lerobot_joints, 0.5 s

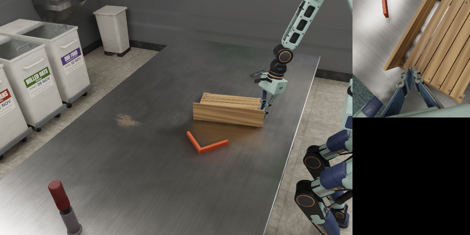R joints 16 29 28 134 -16 10 -33, 408 111 42, 15 20 -97, 83 -55 1, 6. Torso joints 306. Base. Camera 192 1237 859, 41 -70 -59, -88 -46 -6
{"j1.pos": 16.2, "j2.pos": 28.8, "j3.pos": 28.2, "j4.pos": 133.8, "j5.pos": -16.1, "j6.pos": 10.5, "j7.pos": -33.0, "grip.pos": 4, "t1.pos": 305.6, "forward.pos": 0.0, "left.pos": 0.0, "turn_left.pos": 0.0}

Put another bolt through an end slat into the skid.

{"j1.pos": 18.0, "j2.pos": 30.7, "j3.pos": 30.3, "j4.pos": 130.6, "j5.pos": -15.5, "j6.pos": 16.2, "j7.pos": -34.0, "grip.pos": 0, "t1.pos": 305.6, "forward.pos": 0.0, "left.pos": 0.2, "turn_left.pos": 0.0}
